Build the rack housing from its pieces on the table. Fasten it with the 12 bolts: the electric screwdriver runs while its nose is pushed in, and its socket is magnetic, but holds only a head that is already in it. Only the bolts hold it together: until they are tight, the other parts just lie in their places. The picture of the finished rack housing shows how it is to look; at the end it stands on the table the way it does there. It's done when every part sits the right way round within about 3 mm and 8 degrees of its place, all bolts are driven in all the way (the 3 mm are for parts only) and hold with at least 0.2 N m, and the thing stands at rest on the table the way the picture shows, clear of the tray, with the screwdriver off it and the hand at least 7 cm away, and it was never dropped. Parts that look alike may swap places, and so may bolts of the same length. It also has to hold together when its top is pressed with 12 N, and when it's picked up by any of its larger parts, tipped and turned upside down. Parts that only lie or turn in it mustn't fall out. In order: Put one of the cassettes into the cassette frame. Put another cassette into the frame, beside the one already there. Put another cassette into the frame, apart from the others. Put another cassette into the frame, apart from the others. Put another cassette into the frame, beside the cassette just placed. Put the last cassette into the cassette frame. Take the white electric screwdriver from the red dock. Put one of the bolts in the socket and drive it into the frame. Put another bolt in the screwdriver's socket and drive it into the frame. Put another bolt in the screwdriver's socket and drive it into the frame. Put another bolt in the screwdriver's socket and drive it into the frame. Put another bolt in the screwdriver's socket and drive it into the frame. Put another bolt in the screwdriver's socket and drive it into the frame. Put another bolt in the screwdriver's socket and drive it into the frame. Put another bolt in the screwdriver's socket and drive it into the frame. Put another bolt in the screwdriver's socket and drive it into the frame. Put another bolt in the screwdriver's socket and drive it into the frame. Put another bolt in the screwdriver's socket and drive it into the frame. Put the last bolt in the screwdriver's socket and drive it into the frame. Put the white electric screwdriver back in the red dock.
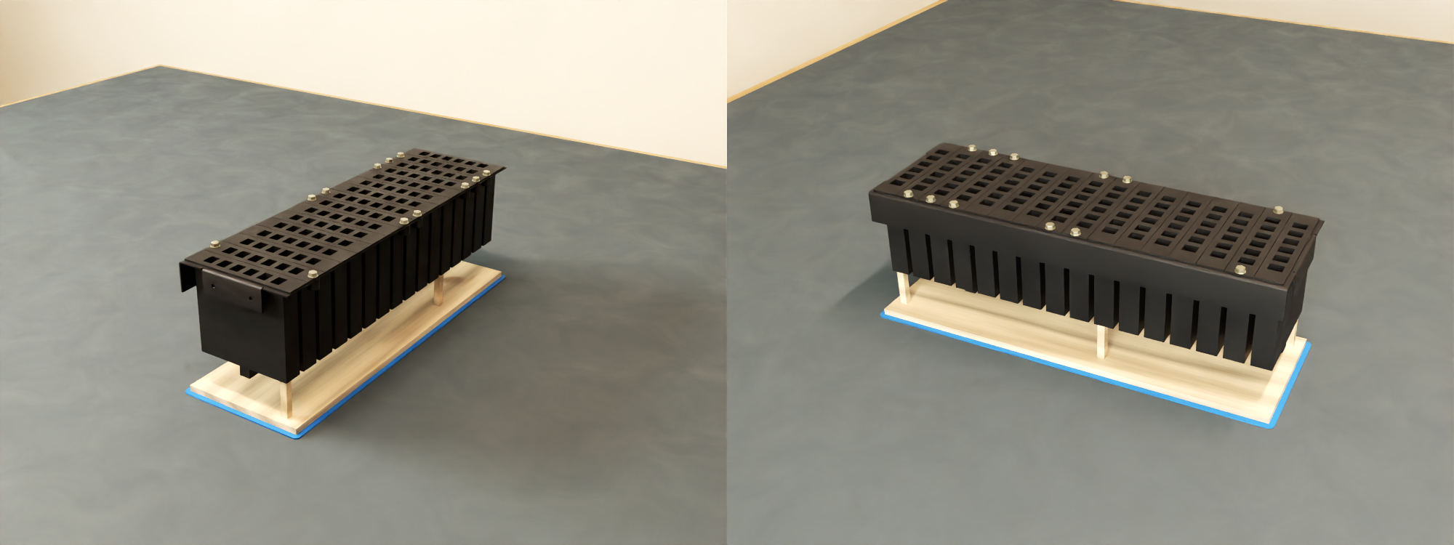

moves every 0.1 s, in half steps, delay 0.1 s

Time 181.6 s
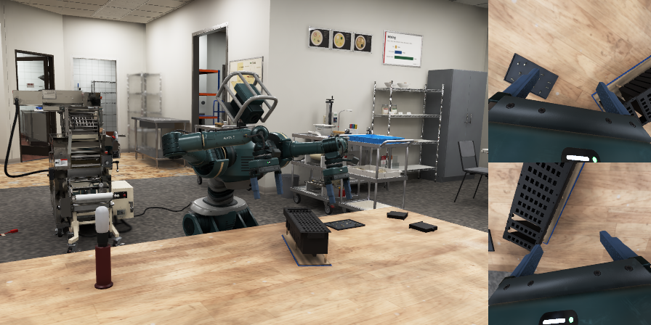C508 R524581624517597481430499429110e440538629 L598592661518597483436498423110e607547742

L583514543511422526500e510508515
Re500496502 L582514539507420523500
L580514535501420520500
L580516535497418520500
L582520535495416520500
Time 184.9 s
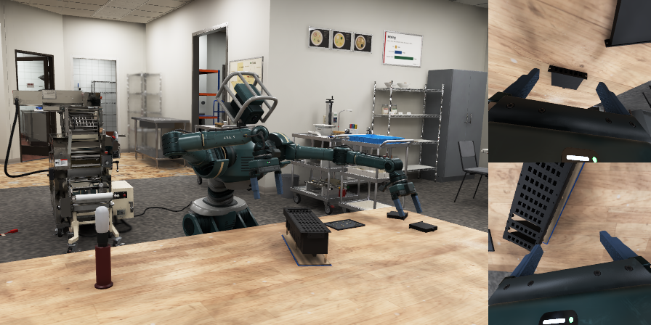C508 R524581624517597481429499429110e440537630 L676612691528588461582499557110e619561775

L503516492
L506526489500500498493
L508532487
L508532487
L506524489
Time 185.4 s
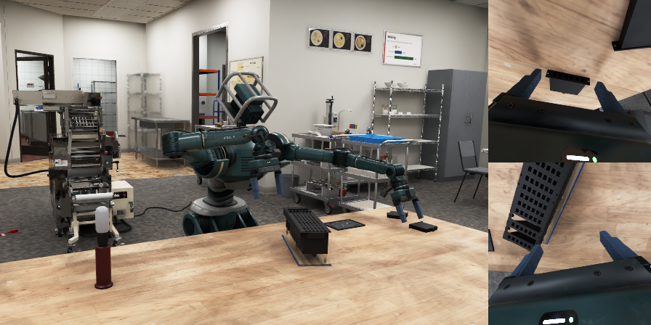C508 R524581624517597481429499429110e440537630 L678618688528588461582498557103e618564772

L505518493
L505510495
L502506496
hold
hold
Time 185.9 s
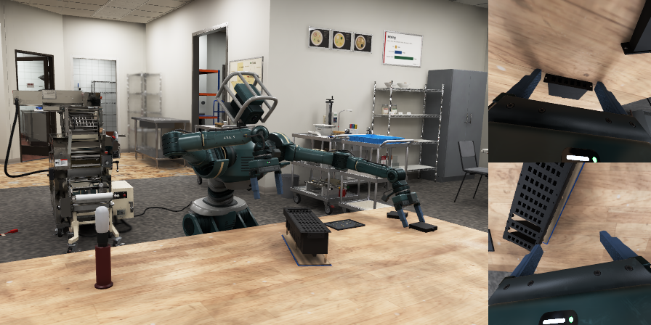C508 R524581624517597481429499429110e440537630 L679622687528588461582498557103e618566768

L500502500498500500477
hold
L500500500
hold
hold
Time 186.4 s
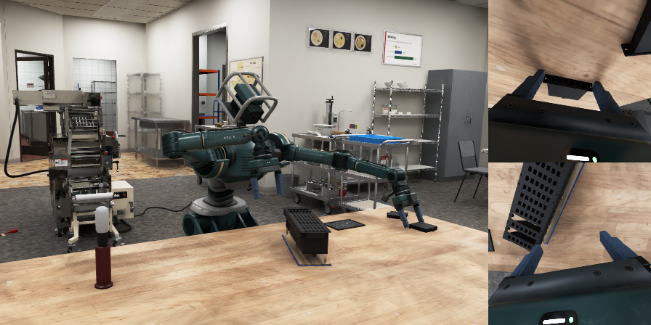C508 R524581624517597481429499429110e440537630 L679622687529587461582499557093e618567768

hold
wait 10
R493494495498502498500 L500494500
R483486488497506496500 L500486500
R469472476493514493500 L490472497502506500500
R454458464489522491500 L479462493506516503500
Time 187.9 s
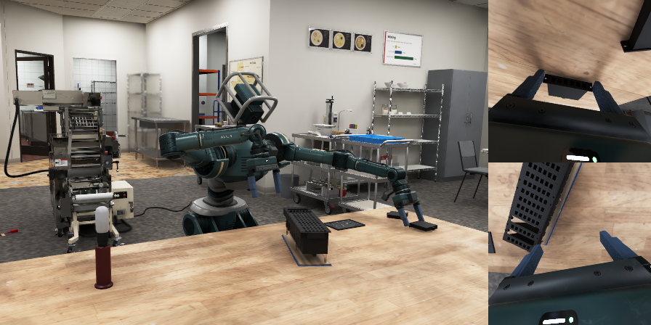C508 R521579622519596479427499432110e437538630 L679620687528588461583499556093e618566768

R445450459485524490500 L456460484512532504500
R441448456483524490500 L431462475518550504500
R443448456485526490500 L415464469522562505500
R443448456485524492500 L409466468524566503500
R456460466487518494500 L407466468526570499500
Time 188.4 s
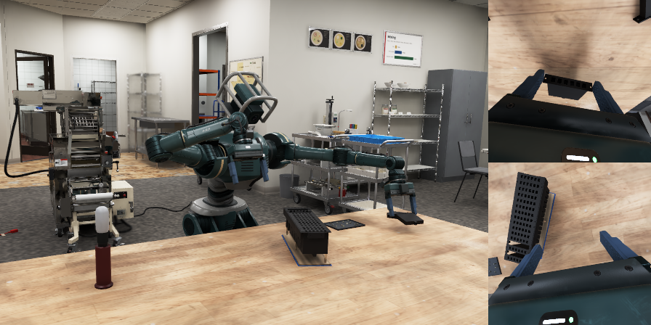C508 R506565610521590461413499451110e425542634 L662610681509594466599496517093e617561764

R471476478490512497500 L405464468527572495500
R485488488496508498500 L411464468525572491500
L415466471522572487500e480468453
R500500500500500500500e498492502 L417466471520570484500
L419464469518570482500
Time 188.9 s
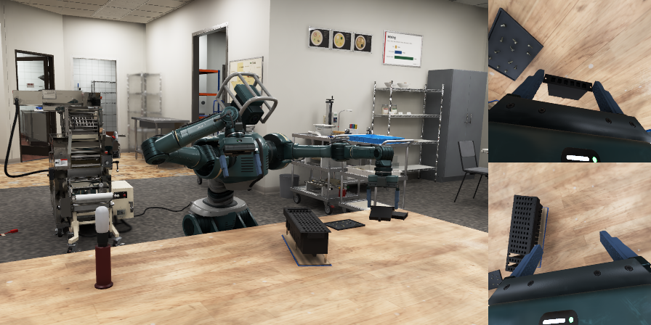C508 R501560606520587455409500458110e421544636 L639601673500599485589493455093e612554750

L420464467515570480500
L420468465511570477500
L420462463507570477500
L420462463505570476500
L420464461501570476500
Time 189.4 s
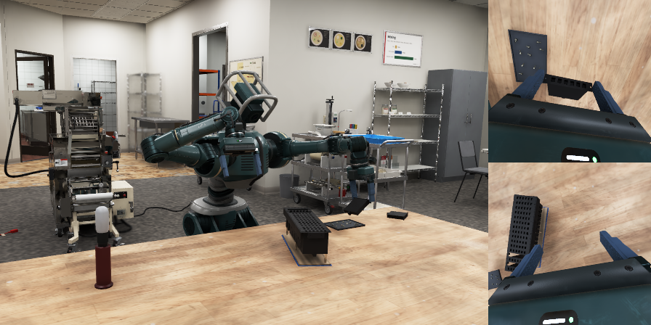C508 R501560606520587455409499458110e421542637 L615590663517598494532488406093e607545741

L419464457497570475500
L417462457491570477500
L417462459489570478500
L417462459486570480500
L415462457484570482500e490482497
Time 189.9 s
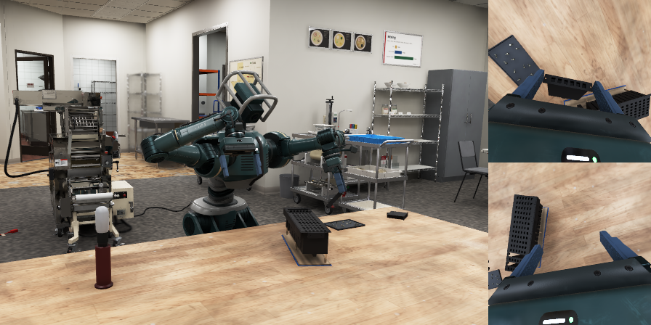C508 R501560606520587455409499458110e421542637 L593580652528592472463483409093e602540737

L415462457480570483500
L413460456477572487500
L409462456477572491500
L409466458477572493500
L422478466478560495500
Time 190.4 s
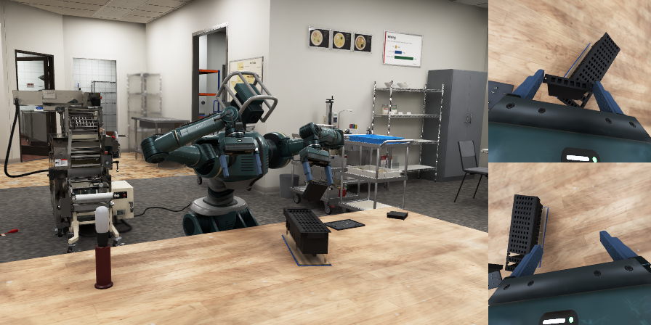C508 R501560606520587455409499458110e421543636 L568570639510580440412478457093e601538735

L443498476484544498500
L468516486490526499500e502516498
L489524494
L498518500
L500512502
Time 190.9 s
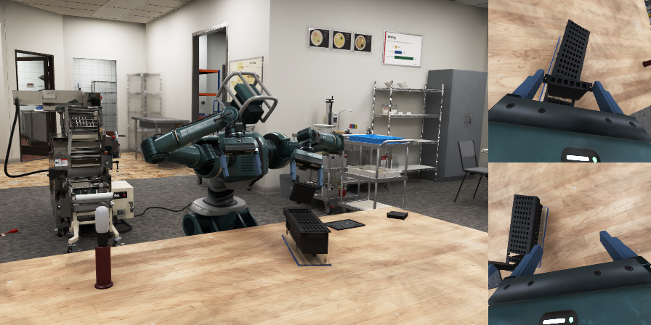C508 R501560606520587455409499458110e421543636 L558572634493573432404478486093e601543734

L502506500
L502502500
hold
hold
L500500500
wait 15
L498502502
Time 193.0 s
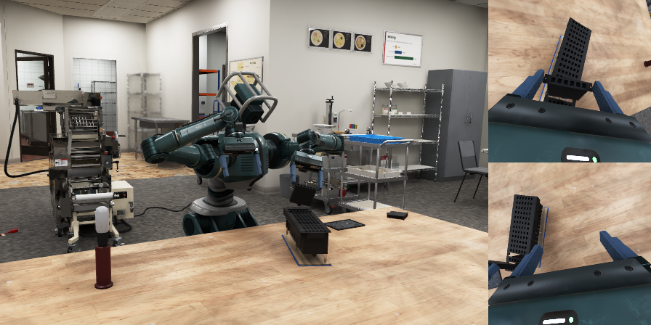C508 R501560606520587455409499458110e421543636 L558573635493573432404477486093e601544734

L496506501500502500500
L496510501
L498510502
L498508504
L498508504
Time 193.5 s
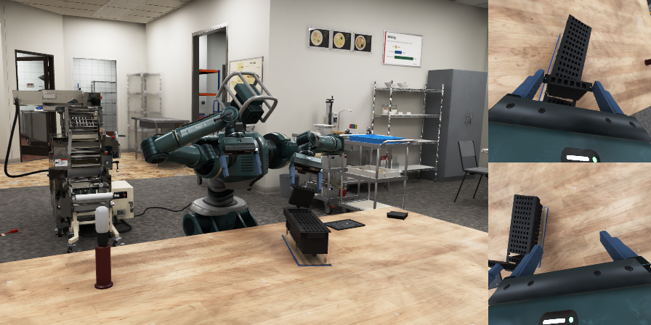C508 R501560606520587455409499458110e421543636 L557575635492573432404477487093e601545734

L498508504
L498506502
L498506502
L500506502
L500504500
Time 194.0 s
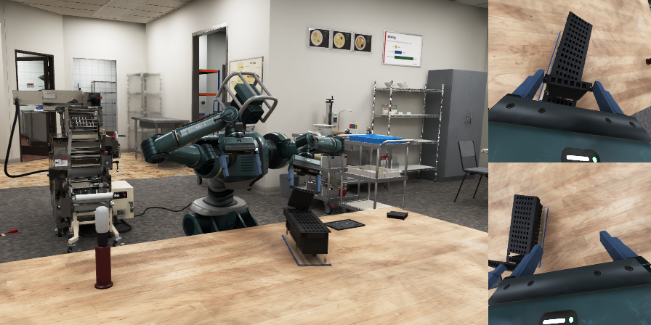C508 R501560606520587455409499458110e421543636 L556577636492573432403477487093e602546734

L500502498
hold
L500500498
L502500500496500499500
L501500506490500499500
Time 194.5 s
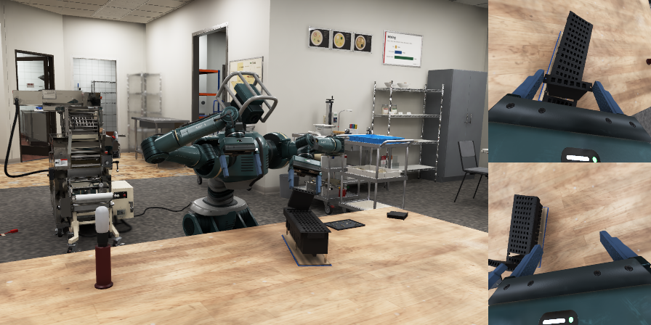C508 R501560606520587455409499458110e421543636 L556578635492573432403478487093e602546734

L501500508486502498500
L499500508486502496500
L497502508488502496500
L497502508489502494500
L497502508489500494500
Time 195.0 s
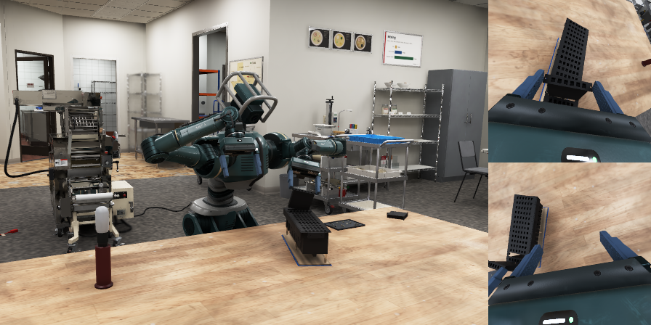C508 R501560606520587455409499458110e421543636 L556578637493566425403479490093e605548738

L497502508491500493500
L495504507491502491500
L495504505493502491500
L495504505493500491500
L496504503493500489500
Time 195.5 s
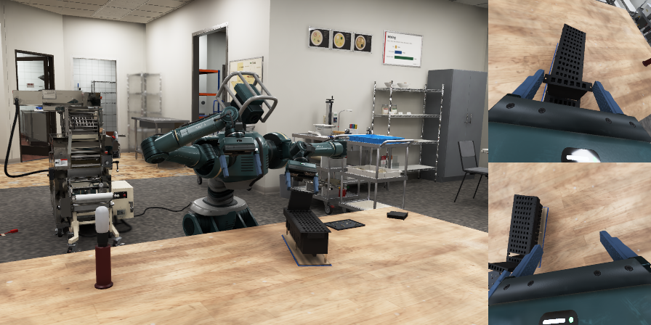C508 R501560606520587455409499458110e421543636 L555579639497559419401486493093e606549739

L494506503495502489500
L496506503497500490500
L496508503497500492500
L496508503497500492500
L496508503497500492500
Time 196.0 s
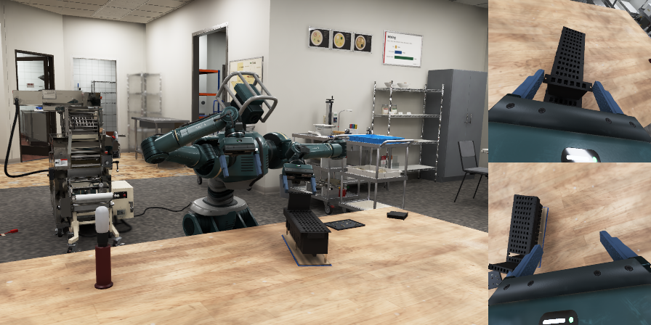C508 R501560606520587455409499458110e421543636 L553580640502555416400494494093e605550738

L496510503497500494500
L498510502497500496500
L498506502499500496500
L498502502
hold
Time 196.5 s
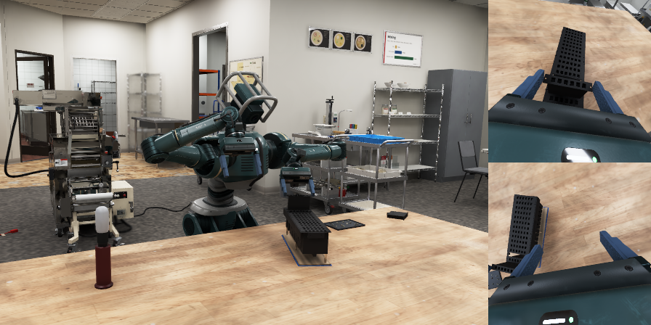C508 R501560606520587455409499458110e421543636 L552582641505552415400499493093e605551737

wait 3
L500502502
L498508502498500498500
L498520502
L498532502498502498500
L498540502
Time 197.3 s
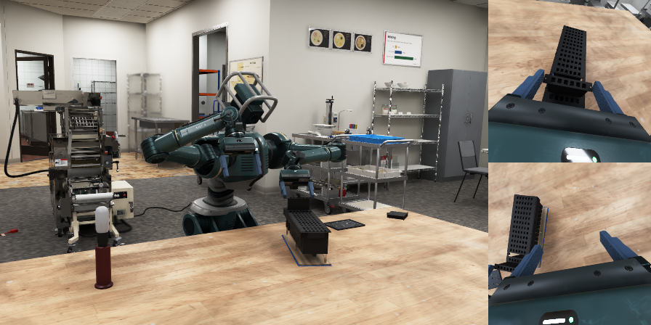C508 R501560606520587455409499458110e421543636 L552586641506552415400501493093e605553737

L500538502
L500532500
L500522500
L500514500
L500508500
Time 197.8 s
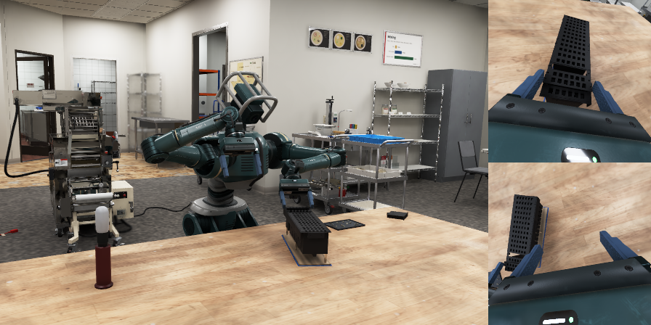C508 R501560606520587455409499458110e421543636 L552594641506551414400501494093e605559737

hold
hold
L500502500500500500514
L500502500500500500509
hold
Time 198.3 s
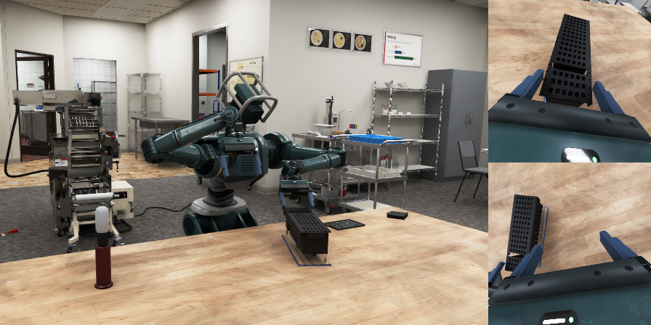C508 R501560606520587455409499458110e421543636 L552595641506551414400501494100e605559737

hold
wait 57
L500496500
L500490500
L505482505500498500508
L519474512502496500500
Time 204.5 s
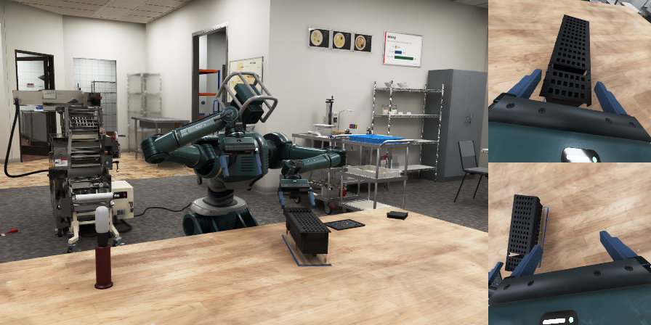C508 R501560606520587455409499458110e421543636 L552594641506551414400501494103e605559737

L541472523506492501500
L566480537510486501500
L580490549512484502500
L586496553512482502500
L588498554512480504500
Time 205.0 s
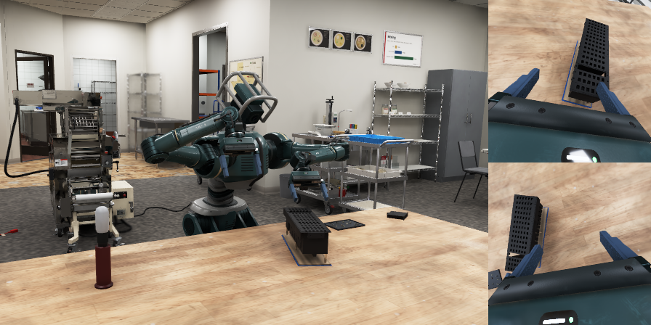C508 R501560606520587455409499458110e421543636 L568588651515557419402501483110e610553746

L588502552514482504500
L588506552514482504500
L588508554514482504500
L588508554514482504500
L588506552512482504500
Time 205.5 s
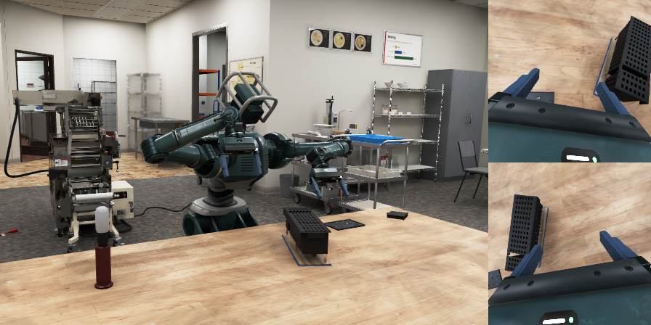C508 R501560606520587455409499458110e421543636 L592589666525567430406500466110e617550765

L590508554511480506500e508492562
L592512556513480506500
L589514558513480506500
L585516557511482506500
L584514555509482507500
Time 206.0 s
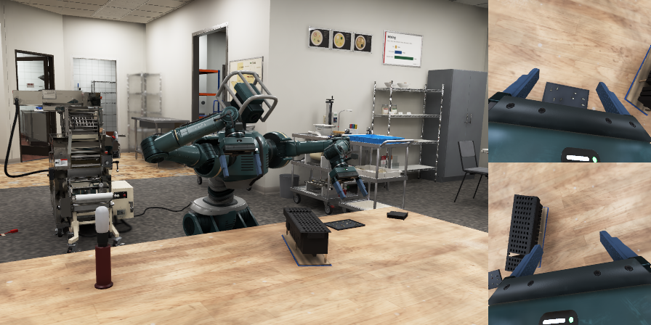C508 R501560606520587455409499458110e421542637 L616592682533576444414500449110e619549782

L584516553511482507500
L582516551511482507500
L582520551511482507500
L582522551509482507500
L584524553509482507500e497500522
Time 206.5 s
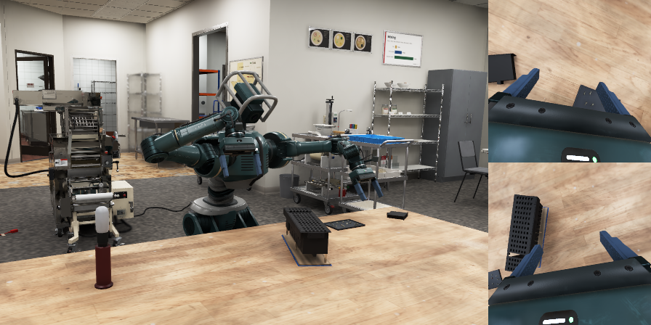C508 R501560606520587455409499458110e421542637 L639597696535583457423499436110e618551794

L584524553509482509500
L582526553509482509500
L580528553509482509500
L582528553509480509500
L582532553509480509500
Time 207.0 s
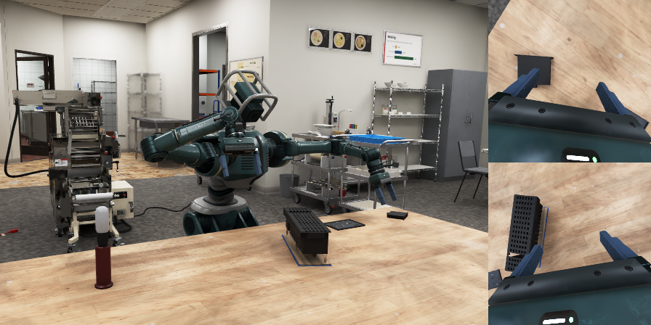C508 R501560606520587455409499458110e420542637 L661604711533590470436499423110e618553798

L574534548507484509500
L561528540505486507500
L543518528503490504500
L526510515
L509504507502498500500
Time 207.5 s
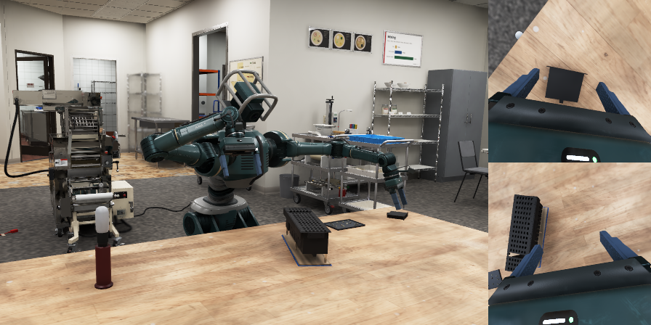C508 R501560606520587455409499458110e420542637 L678611722530593479446498416110e618555795

hold
hold
hold
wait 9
L502502500
L502508498
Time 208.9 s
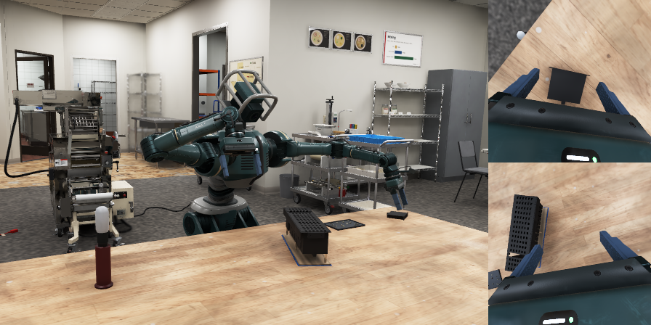C508 R501560606520587455409499458110e420542637 L678612723530593480447499415110e619555795

L502514496
L507522495502500502500
L509530493503500504493
L509532493
L509530493504498502500
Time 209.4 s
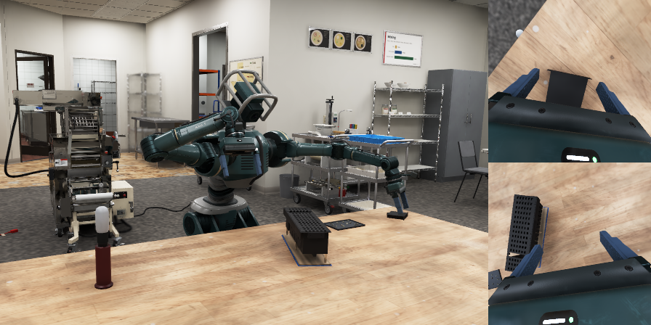C508 R501560606520587455409499458110e420542637 L680617722528594481447499415108e619557791

L507522495
L504516497
L502508500
L500504498
hold
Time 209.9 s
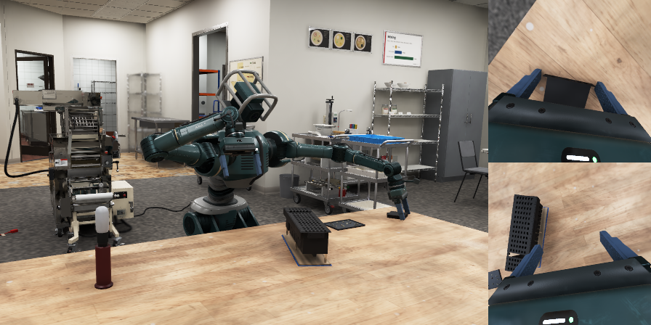C508 R501560606520587455409499458110e420542637 L681622721527595483447500415103e619560787

L502502500
L502500500500500500477
L500500500
hold
hold
